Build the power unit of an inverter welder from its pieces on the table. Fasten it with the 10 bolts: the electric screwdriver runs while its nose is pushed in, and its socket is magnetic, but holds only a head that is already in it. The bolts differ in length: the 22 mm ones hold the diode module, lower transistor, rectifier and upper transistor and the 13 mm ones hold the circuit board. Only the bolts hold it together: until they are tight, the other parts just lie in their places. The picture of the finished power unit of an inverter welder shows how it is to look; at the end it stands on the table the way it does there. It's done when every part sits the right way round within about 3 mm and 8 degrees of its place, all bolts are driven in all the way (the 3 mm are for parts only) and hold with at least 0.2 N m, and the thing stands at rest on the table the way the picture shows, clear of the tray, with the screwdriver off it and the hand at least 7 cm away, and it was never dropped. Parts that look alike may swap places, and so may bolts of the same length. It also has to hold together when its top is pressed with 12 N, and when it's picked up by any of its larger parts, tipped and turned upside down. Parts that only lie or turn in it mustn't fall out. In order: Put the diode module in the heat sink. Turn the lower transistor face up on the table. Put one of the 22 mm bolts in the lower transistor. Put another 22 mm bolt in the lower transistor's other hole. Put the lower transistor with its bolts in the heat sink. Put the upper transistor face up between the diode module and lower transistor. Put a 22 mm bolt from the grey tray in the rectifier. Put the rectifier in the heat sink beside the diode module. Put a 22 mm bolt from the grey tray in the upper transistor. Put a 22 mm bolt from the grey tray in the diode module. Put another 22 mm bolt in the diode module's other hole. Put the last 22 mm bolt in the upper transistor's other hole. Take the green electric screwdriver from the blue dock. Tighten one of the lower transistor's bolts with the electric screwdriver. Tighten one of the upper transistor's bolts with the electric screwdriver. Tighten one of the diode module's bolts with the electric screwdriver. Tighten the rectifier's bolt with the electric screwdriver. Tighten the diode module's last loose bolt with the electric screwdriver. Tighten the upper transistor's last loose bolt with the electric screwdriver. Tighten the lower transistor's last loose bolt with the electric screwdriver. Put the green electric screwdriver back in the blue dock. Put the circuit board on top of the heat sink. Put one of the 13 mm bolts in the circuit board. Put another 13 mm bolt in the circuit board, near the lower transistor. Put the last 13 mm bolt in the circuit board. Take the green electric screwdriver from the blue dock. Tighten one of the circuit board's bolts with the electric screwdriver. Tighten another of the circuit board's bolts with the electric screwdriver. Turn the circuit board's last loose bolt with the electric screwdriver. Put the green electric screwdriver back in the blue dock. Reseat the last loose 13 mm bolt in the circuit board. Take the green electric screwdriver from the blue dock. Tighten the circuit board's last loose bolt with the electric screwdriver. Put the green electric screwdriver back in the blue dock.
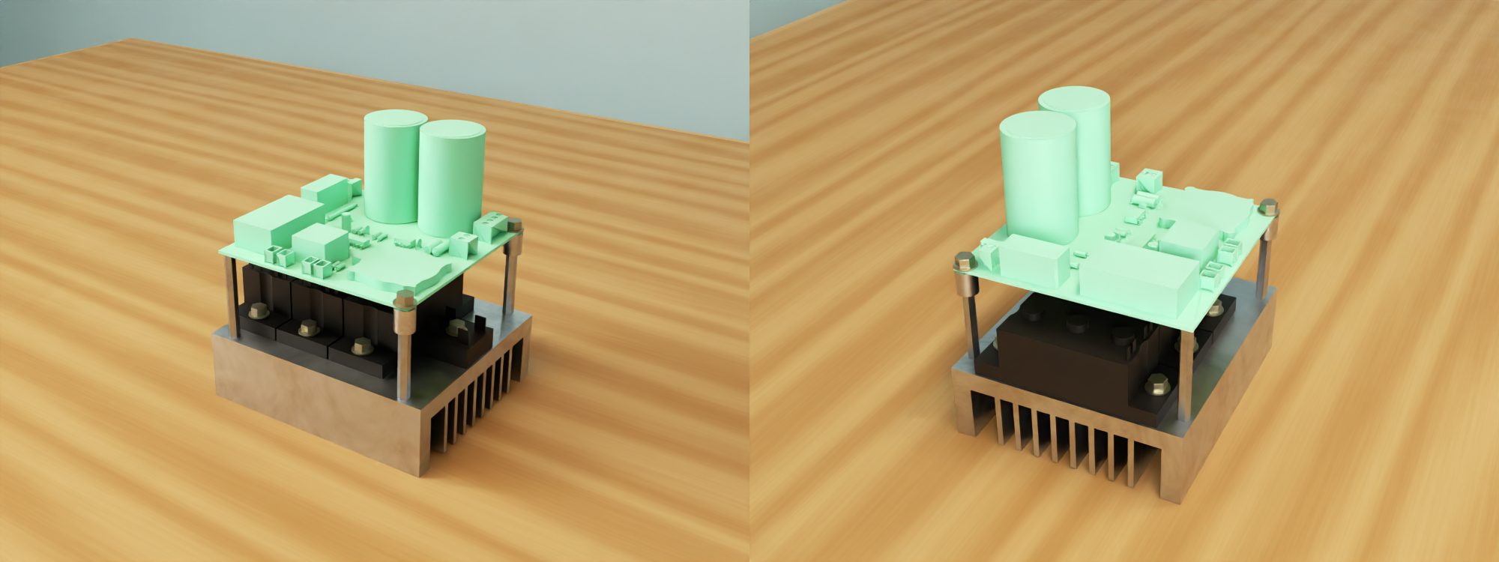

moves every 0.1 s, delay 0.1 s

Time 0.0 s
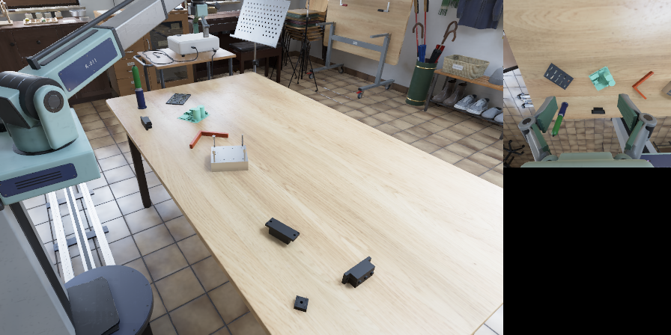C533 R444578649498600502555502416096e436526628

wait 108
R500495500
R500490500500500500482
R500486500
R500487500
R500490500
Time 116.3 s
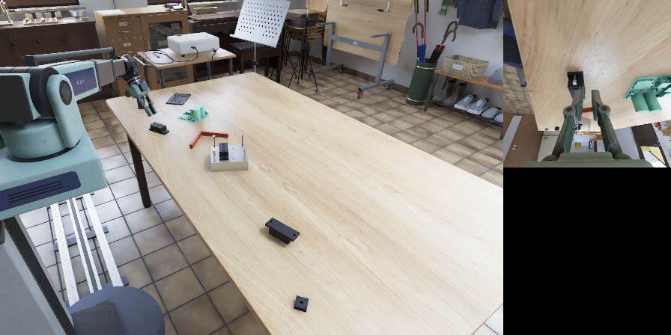C533 R394648590541587473552502586015e370593580

R518500513507500511500
R512499509
R507499505503500503500
hold
hold
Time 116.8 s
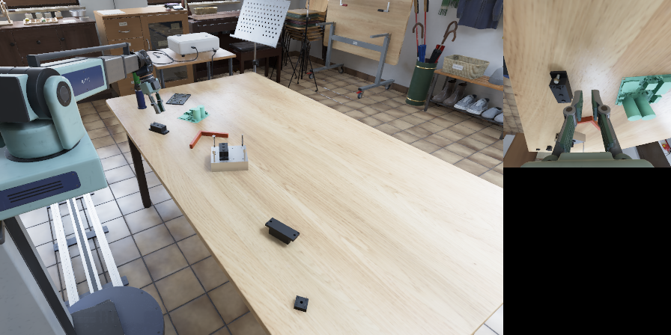C533 R401648595528594481552502586015e382589581

hold
hold
hold
B500507500
B500522500
B501537500
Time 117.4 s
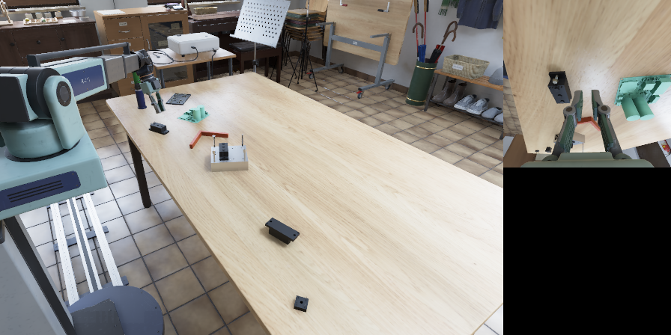C533 R400647597528594482552501586015e382589581

R499501502499500500500 B501545501
B500542501
R500499499 B500531500
B500514500
hold
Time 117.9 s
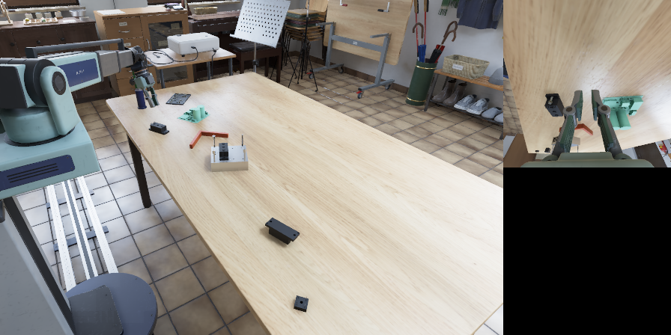C533 R389648614528594481551502586015e371589598

hold
hold
hold
hold
hold
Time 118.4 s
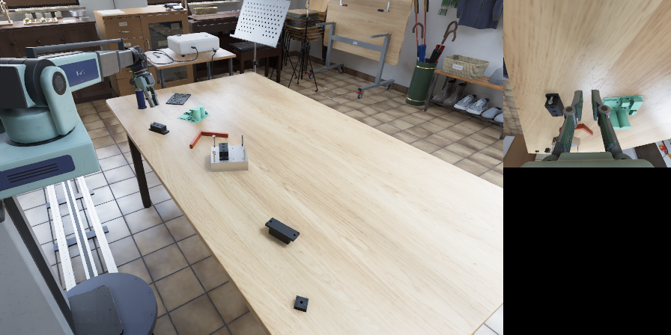C533 R389647613528594481551502586015e371589598

hold
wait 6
R502500507501499502500
R505500519503498506500
R511501533506496511500
R517502542508495515500
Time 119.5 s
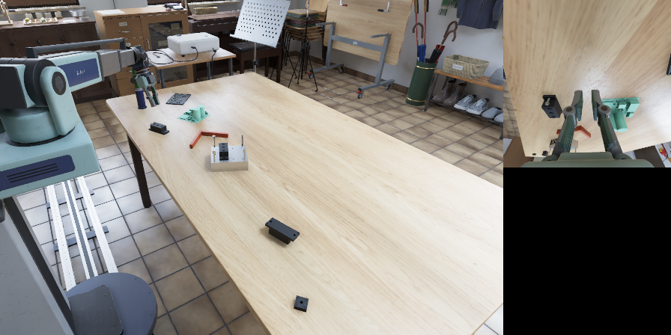C533 R390648617524596483550502586015e372589600

R519501546509494518500
R518500545510494519500
R515499543510493519500
R513500542510493519500
R513500541509493520500
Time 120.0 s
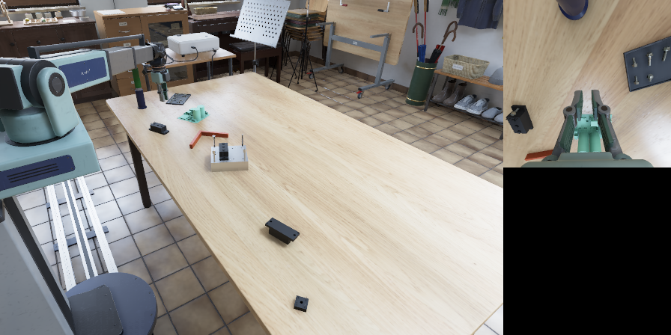C533 R397648635500600497542502591015e390587610

R513500541508494520500
R514500541508494520500
R515500540508494520500
R515501540507493521500
R517502540507493521500
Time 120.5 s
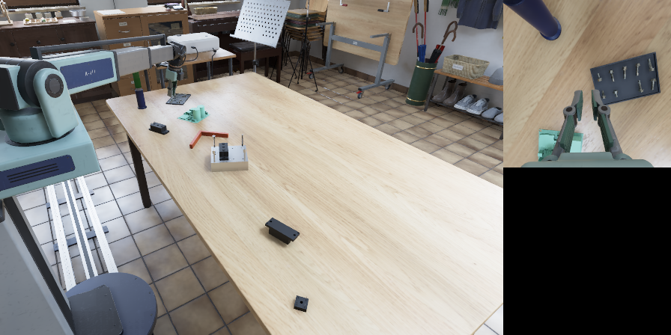C533 R403649653471595508532502595015e410589621

R517504542506493521500
R517507544506494521500
R516511545505494520500
R516515545505494519500
R514517538504495516500
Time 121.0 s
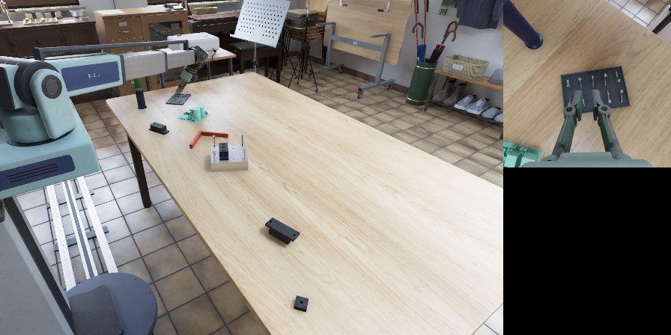C533 R409652671444582511522502597015e431598637

R511517528503497511500
R506514515
R502509507
R501504502500500501500
hold
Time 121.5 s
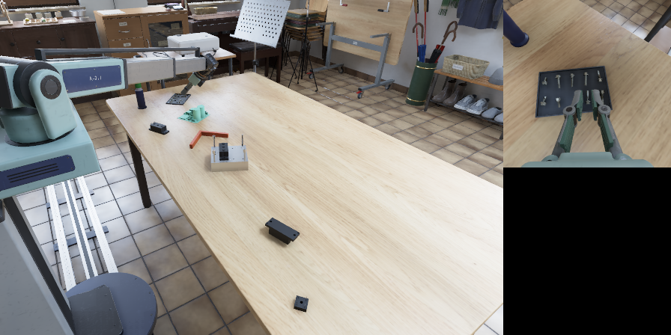C533 R412658680433574511518501598015e442609649

hold
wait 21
R500502500
R500504500
R500506500
R500507500
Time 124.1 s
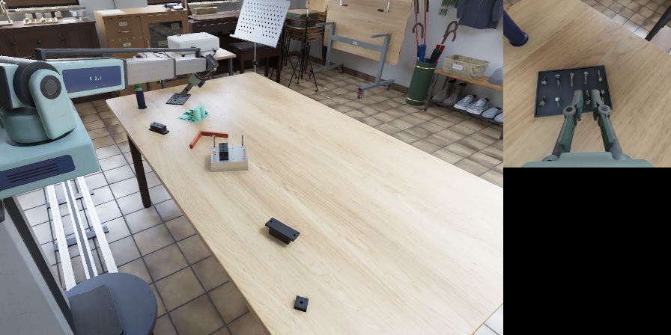C533 R413659680433573511518502598015e442610649

R500507500
R500507500
hold
hold
hold
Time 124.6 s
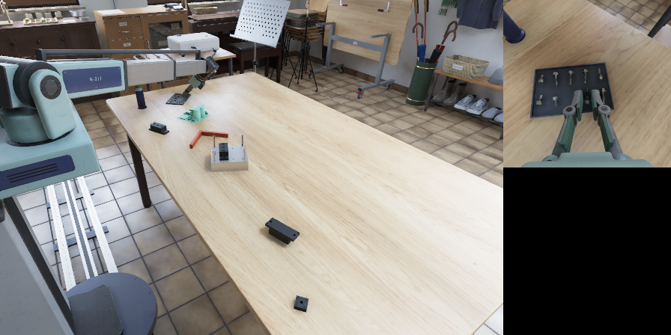C533 R413661680433573511518501598015e442612649

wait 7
R499500500500500500493
hold
hold
hold
hold
R500500500500500500496
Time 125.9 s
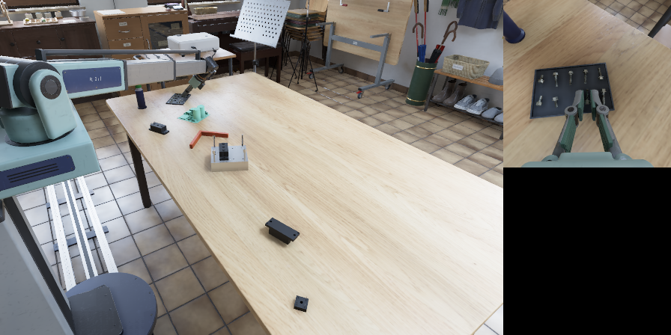C533 R412661680433573511518501598011e442612649

R500500500500500500504
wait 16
R500498500
R501487500
R501475497500502499500
R501468488499508497500
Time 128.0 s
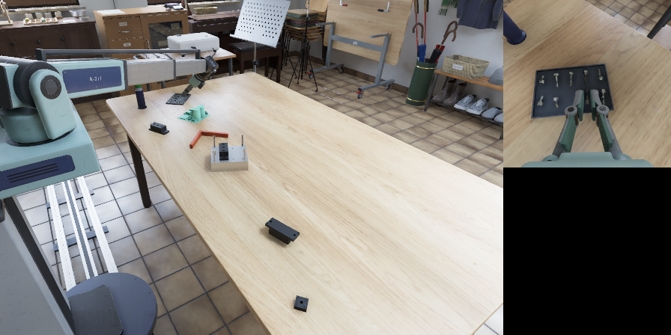C533 R412659680433573511518502598011e442612649

R500466479498514494500
R499469472498519493500
R499472469497521492500
R500475470497522492500
R501478471496522492500
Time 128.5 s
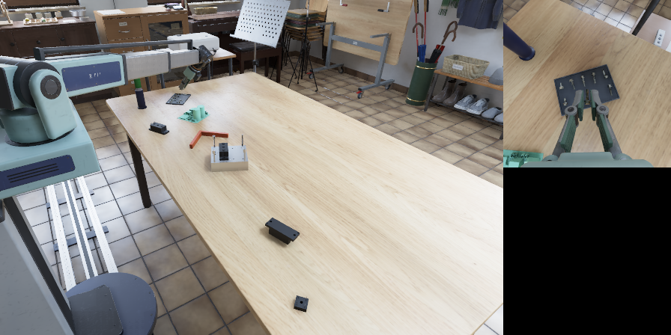C533 R413646671444579523540502592011e437597635

R501482473496522492500
R501486473495521493500
R501490474494521493500
R502493475494521494500
R502494476494522494500
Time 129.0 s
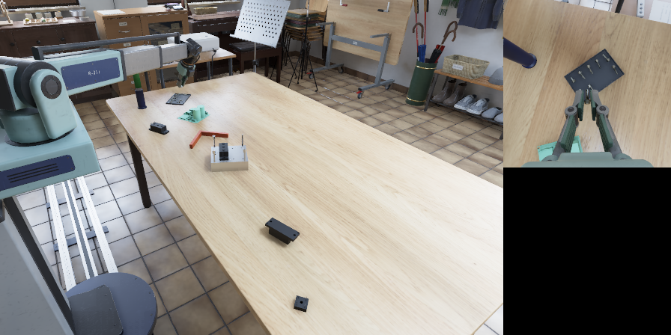C533 R413639659461587532567502575011e427586617

R503495476493522494500
R502497478493522494500
R502498479492521495500
R501499479492521496500
R501499478492521496500
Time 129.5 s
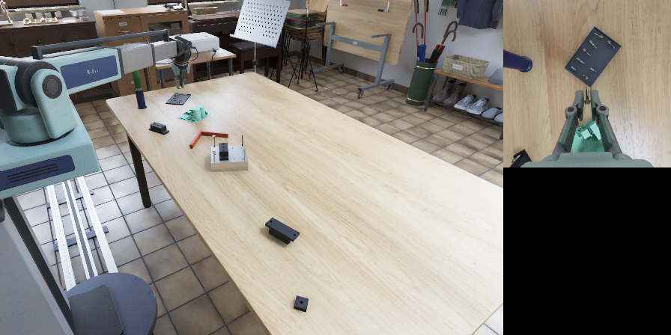C533 R414638649479592532587503550011e418582607

R501499478492522496500
R501499479492522497500
R501500479491522498500
R501501479491521498500
R500502479491521499500
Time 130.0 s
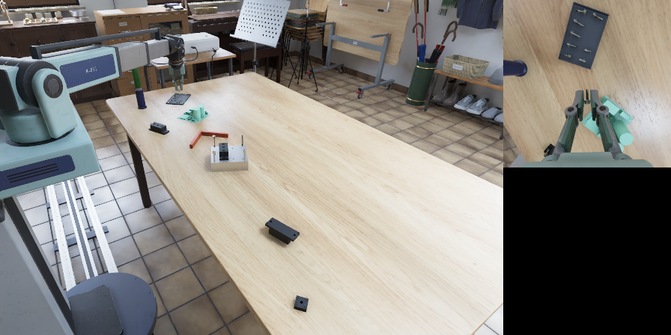C533 R414637639492596525598503520011e411579601

R500501479491521499500
R501501479491522500500
R502500479491521500500
R501500480491521501500
R500500480491521502500
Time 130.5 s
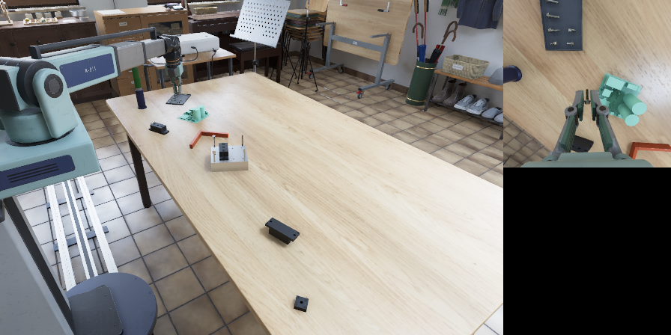C533 R414638630499599514599503489011e407578599

R500500479491522502500
R500500478491522503500
R500500478491522503500
R500500478492521504500
R500500478492521504500
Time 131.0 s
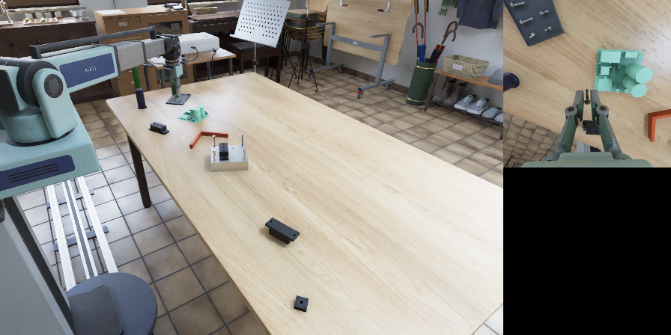C533 R413637621497600502591503458011e408577598

R500499478493521505500
R499499478493521506500
R499499479493521506500
R499500480493521506500
R500501481493522506500
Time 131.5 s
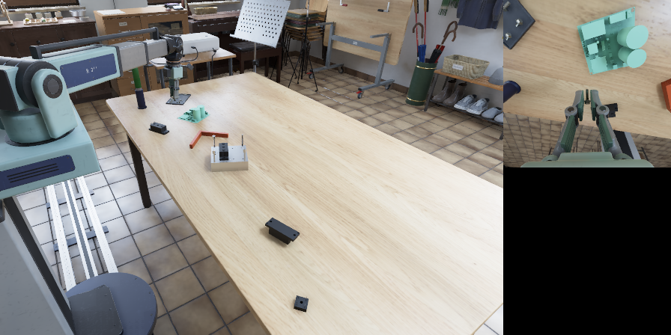C533 R413637612489599494573504432011e411577594

R500501481494522507500
R500501480495521508500
R500500480495521508500
R500500479496521508500
R499500480496521508500
